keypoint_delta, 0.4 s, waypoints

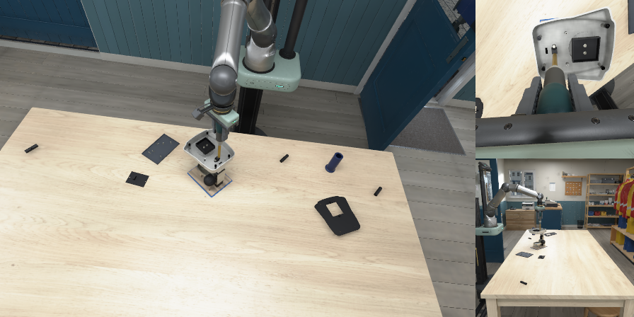R 7 704 589, 0 100 1, -70 0 71, 34. Base. Camera 1788, 8 82 57, 100 -9 0

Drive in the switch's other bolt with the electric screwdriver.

R500508500493499507507499493 B500500500
